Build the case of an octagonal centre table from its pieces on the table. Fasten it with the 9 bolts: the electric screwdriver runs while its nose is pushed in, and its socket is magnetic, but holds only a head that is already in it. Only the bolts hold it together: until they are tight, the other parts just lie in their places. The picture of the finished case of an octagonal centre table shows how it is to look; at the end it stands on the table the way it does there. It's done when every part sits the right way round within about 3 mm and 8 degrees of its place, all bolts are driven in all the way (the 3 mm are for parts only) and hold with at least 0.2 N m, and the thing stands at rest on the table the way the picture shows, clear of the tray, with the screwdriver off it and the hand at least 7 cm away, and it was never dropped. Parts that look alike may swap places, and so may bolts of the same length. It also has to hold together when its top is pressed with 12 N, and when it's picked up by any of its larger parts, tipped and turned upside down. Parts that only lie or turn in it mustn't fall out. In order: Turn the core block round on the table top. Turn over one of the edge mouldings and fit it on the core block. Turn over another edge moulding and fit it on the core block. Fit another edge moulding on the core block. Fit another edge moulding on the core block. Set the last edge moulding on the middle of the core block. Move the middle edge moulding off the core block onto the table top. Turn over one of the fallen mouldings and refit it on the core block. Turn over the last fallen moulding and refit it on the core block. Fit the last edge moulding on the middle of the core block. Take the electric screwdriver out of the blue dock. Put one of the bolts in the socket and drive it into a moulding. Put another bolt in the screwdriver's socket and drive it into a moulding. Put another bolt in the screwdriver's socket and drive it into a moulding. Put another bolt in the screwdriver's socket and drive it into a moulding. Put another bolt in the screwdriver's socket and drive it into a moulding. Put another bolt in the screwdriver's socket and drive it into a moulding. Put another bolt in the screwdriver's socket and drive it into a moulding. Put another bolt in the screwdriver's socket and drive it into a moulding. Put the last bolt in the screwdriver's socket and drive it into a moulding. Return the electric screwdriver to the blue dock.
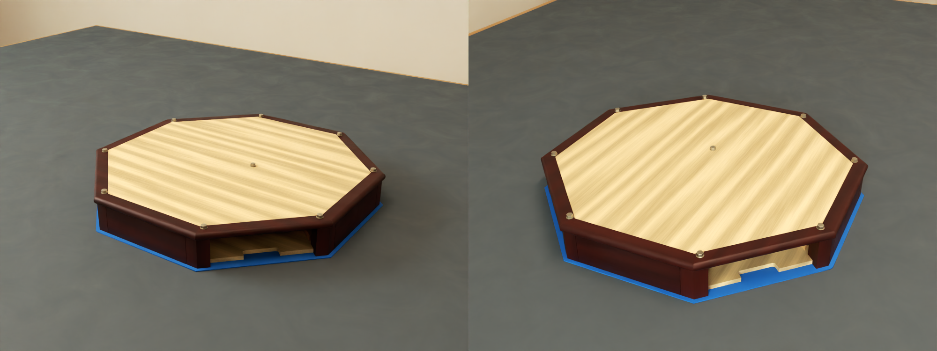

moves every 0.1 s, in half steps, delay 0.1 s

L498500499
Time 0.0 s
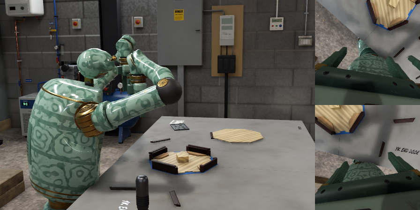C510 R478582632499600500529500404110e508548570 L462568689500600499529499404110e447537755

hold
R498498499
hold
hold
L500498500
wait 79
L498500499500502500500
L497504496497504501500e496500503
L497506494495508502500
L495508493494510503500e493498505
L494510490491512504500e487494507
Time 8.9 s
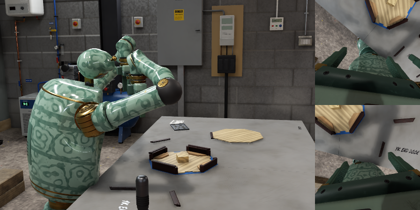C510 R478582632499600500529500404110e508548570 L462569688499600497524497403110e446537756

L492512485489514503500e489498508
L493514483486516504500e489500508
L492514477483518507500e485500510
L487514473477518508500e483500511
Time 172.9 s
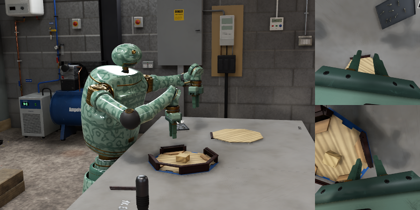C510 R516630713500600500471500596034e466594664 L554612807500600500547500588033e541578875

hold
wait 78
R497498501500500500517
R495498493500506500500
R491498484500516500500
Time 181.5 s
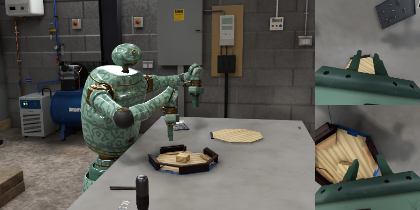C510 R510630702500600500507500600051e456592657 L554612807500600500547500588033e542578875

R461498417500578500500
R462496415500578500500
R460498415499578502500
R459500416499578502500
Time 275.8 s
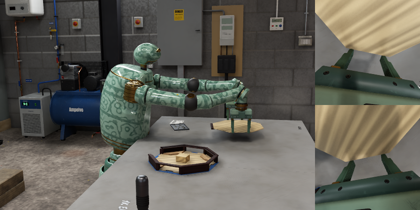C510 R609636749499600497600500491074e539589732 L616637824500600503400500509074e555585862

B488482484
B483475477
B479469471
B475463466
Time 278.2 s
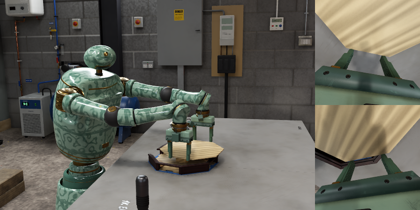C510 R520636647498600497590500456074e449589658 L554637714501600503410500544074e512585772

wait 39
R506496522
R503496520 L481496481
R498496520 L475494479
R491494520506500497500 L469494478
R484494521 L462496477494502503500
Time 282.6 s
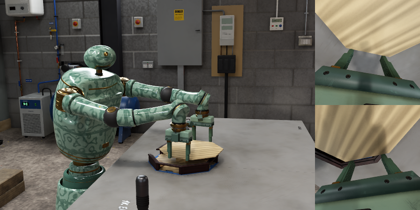C510 R518636647498600497590500455074e447590655 L552636714501600503410500544074e512585774

R475494521507502495500 L458496477
R472494521 L456496476
R476496519508502498500 L458496477493502505500
R482500520 L464498478493502505500
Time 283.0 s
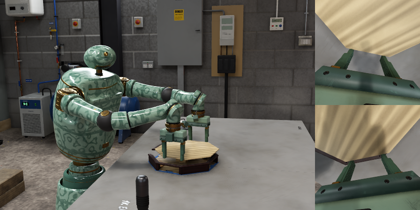C510 R512636646499600497589500454074e440593648 L547636713502600503411500546074e513587776

R487506520 L469502478
R493508521 L475504479
R500506521 L478504481
R505506521 L483504482
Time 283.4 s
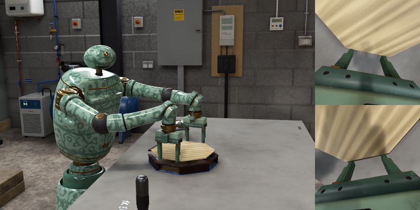C510 R508638646498600497588500453074e437595646 L544638712502600503412500547074e514588777

R506504522 L485502481
hold
hold
L484496482
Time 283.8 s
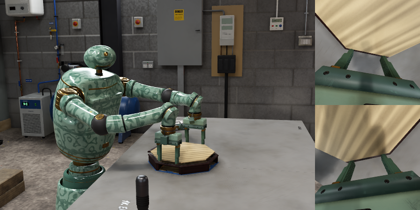C510 R508639646498600497588500453074e437595646 L544639712501600503412500547074e513588776

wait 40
R508498523 L484498482
R508500523 L484500482
R507500524 L484502484
R507502524 L484502484
R508502523 L484502484
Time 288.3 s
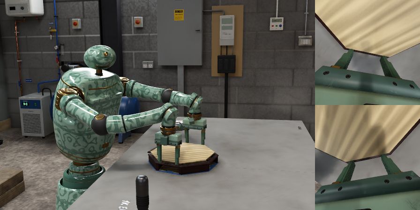C510 R508640646498600497588500453074e437596646 L544640712501600503412500547074e513589777

R507500520 L484502482
R507500520 L484502482
R506500522
L484498482
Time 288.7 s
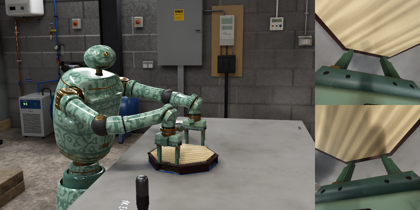C510 R508641646498600497588500453074e437596646 L543641712501600503412500547074e513590777

hold
hold
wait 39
R505496516 L491496488
R501496507 L497496494
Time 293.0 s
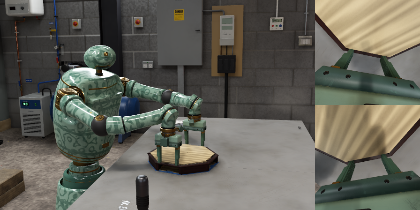C510 R508641646498600498588500453074e437596646 L543641712501600503412500547074e513590777

R497496501 L502496501
R495496493504498497500 L507496508
R494488490 L509488509
R496478495 L503480506497498501496
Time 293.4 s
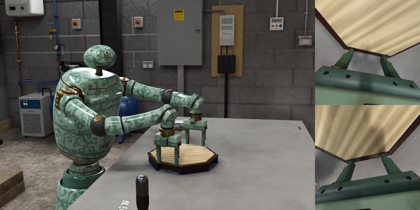C510 R507640645500600500589500454074e436596645 L545640713500600500412500547074e514590779

R496460498 L490474501
R497444496 L471472498500500500496
R499438497 L450480491
R498436499 L432492486500500500496
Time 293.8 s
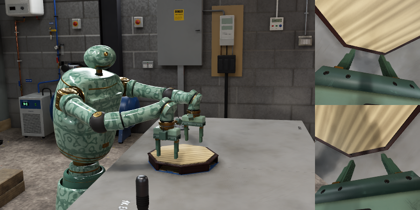C510 R507629644500600500589500454074e436590643 L539635713500600500411500546066e515588781

R498436499 L424498484
R496438498 L424496481502500501496
R496450500 L425496480
R497464501 L424500481499502502496
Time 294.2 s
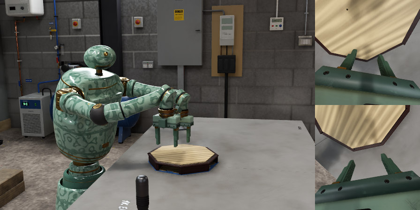C510 R507617644500600500589500454074e437582643 L523635708500600500411500546058e515587780

R499480502 L423500483
L424500484499500502496
L424500484
L424500486502500501496
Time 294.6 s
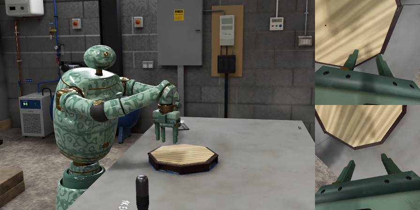C510 R507615644500600500589500454074e437580643 L504635704500600499411500547046e514587777

L424500486
L424500484500502500496
L433504484
L448508488499500502496
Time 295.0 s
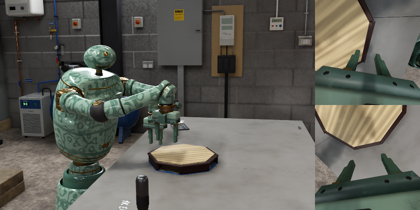C510 R507615644500600500589500454074e437580643 L489636701500600500412500547038e511585770

L468518492
L489528494500500500496
L499528497
L501520498500500500496
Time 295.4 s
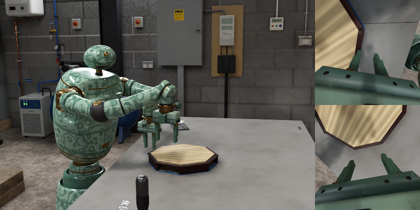C510 R507615644500600500589500454074e437580643 L487641700500600500412500547033e509588768

L500514500
L500516500501500503496
L500514500501500503500
L496514503501500503496
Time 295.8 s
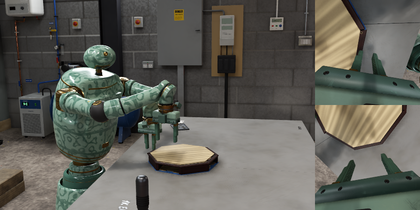C510 R507615644500600500589500454074e437580643 L487641699501600499412501547026e509589768

hold
L496514503503500504496
hold
L496514503503500504496
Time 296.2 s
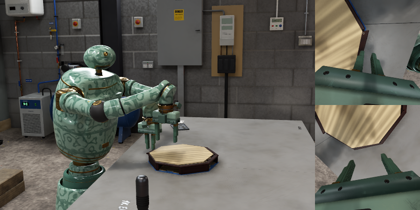C510 R507615644500600500589500454074e437580643 L487641699501600499412501547015e509588768

hold
L496514503501500503496
hold
L495514504503500504497
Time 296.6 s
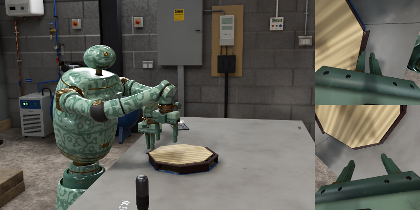C510 R507615644500600500589500454074e437580643 L487641699502600499412502547012e509589768

hold
L493514505502500505497
hold
L496514503503500504497
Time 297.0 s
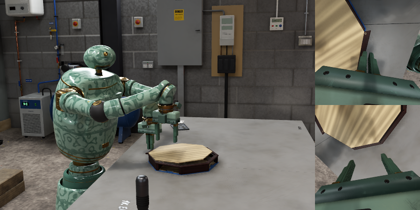C510 R507615644500600500589500454074e437580643 L487641699501600499412501547005e509589768

hold
hold
L498512504
hold
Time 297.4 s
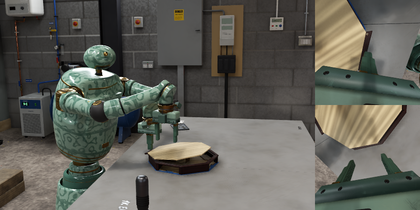C510 R507615644500600500589500454074e437580643 L487641699500600499412501547000e509589768

L501514503
L501518503
L504520502
L506522501
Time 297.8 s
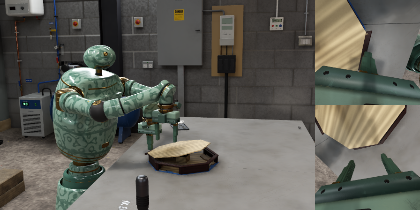C510 R506614644500600500589500454074e437580643 L487642699500600499412500547000e509590768

L500500500500500500500
hold
hold
hold
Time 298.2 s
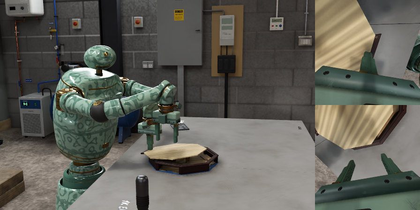C510 R507614644500600500589500454074e437580643 L487641699500600499411500547000e509589768

hold
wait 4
L503506499
L504508497
L508510498
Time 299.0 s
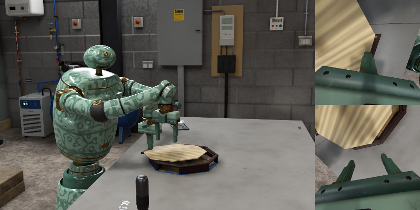C510 R507614644500600500589500454074e437580643 L487641699500600499412500547000e509589768

L508504498500500500540
L509490500500500500540
L504464502501500498540
L496432503501500498523
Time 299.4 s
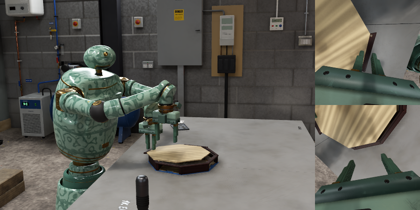C510 R507615644500600500589500454074e437580643 L488640699500600499412500547045e509587768

L495414502500500500500
L494414503
L495428504
L495448504
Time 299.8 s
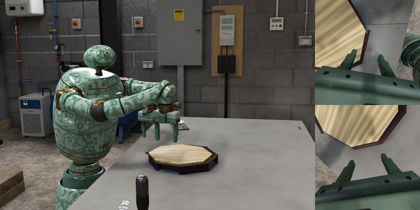C510 R507615644500600500589500454074e437580643 L487622699500600499412501547059e510573768

L497470501
hold
hold
L499500502
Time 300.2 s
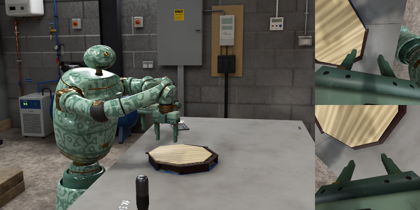C510 R507615644500600500589500454074e437580643 L487617700500600499412500547059e509570768

hold
hold
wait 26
L501498503500498500504
L510502507500490500500
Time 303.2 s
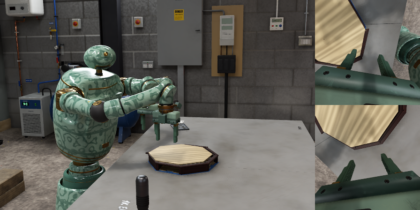C510 R507615644500600500589500454074e437580643 L487617700500600499411500546063e510570768

L524510515500480500500
L543518526500468500500e520512531
L558526536500454500500
L569532544500444500500
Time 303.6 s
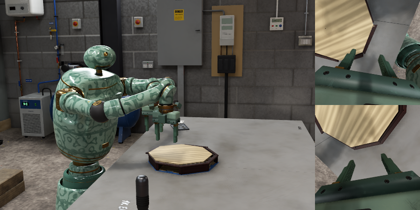C510 R507615644500600500589500454074e437580643 L498622706500600499402500518063e513572775

L573534546502440501500
L568538546502442501500
L559540543500450500500
L544540533500464500500
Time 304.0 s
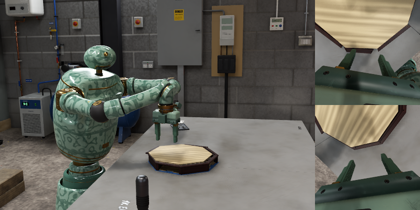C510 R507615644500600500589500454074e437580643 L511629715499600500402499481063e518575787

L526536519500478500500
L511526506
L502516501501498498500
hold
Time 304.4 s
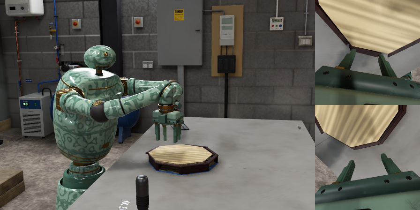C510 R507615644500600500589500454074e437580643 L515636717499600500404500471063e519578789

hold
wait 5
L499500502
L500504500
L500506500
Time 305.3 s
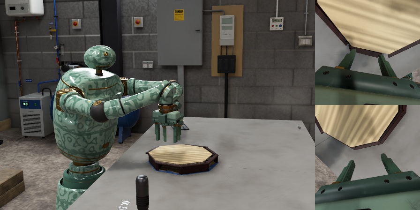C510 R507615644500600500589500454074e437580643 L515636717500600500404500471063e519579789

L500508500
L500508500
L498508499
L497508501
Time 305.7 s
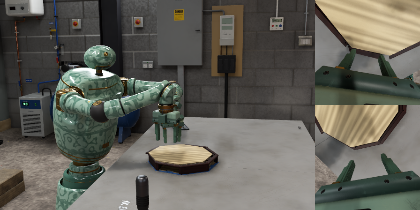C510 R507615644500600500589500454074e437580643 L515638717500600500404500471063e519580789

L499510502
L500510500
L500508500
L500506500
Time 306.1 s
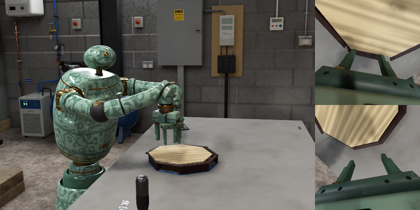C510 R507615644500600500589500454074e437580643 L515640717500600500404500471063e519581789

L501504498
hold
L499498497
L499498497
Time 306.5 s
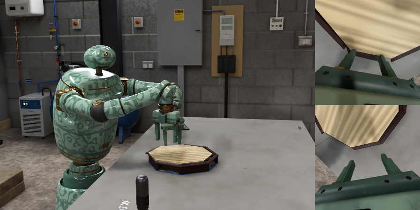C510 R507615644500600500589500454074e437580643 L515641716499600500404500471063e519582788

L501500498
L501500498
L502500496
hold
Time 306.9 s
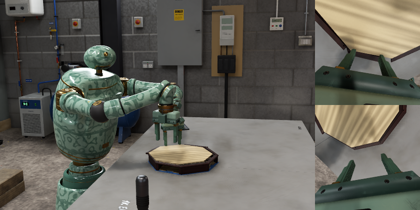C510 R507615644500600500589500454074e437580643 L515641716499600500404500471063e518582788

L502498496
hold
L501500498
L502500496
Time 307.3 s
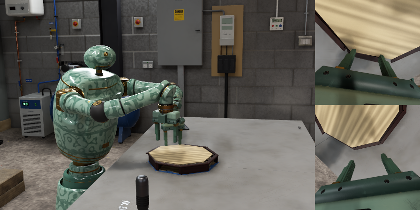C510 R507615644500600500589500454074e437580643 L516641715499600500404500471063e518582787

L502500496
L501500498
L501500498
hold
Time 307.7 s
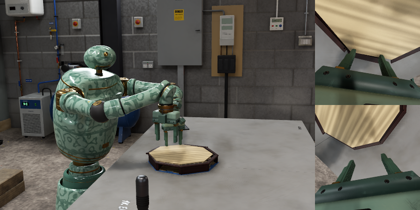C510 R507615644500600500589500454074e437580643 L516641715499600500404499471063e518582787

hold
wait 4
L500498500
L497494501
L497484501
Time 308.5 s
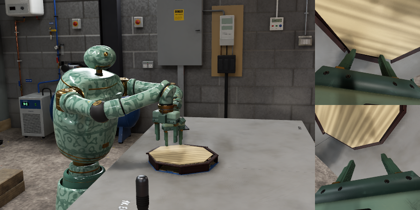C510 R507615644500600500589500454074e437580643 L516641714499600500404499471063e518582787

L498470504
L498448508
L493430512
L493420512500502500500
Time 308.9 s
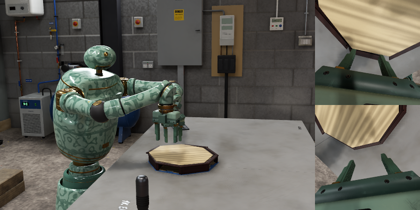C510 R507615644500600500589500454074e437580643 L516632715500600500404500471063e519575788

L492420511e499456511
L491434509
L493454508
L495474504
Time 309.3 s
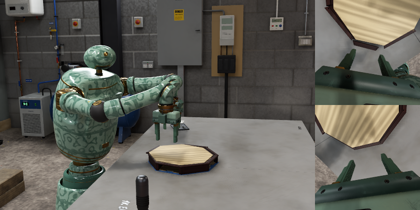C510 R507615644500600500589500454074e437580643 L514617718500600500404500472063e518566790

hold
hold
hold
hold
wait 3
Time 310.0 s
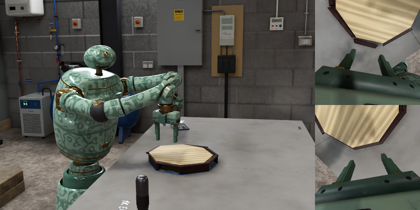C510 R507615644500600500589500454074e437580643 L514615718500600500404500472063e518565790

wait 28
R500500500500500500496
R498508499
R497522496500500500496
R497542489
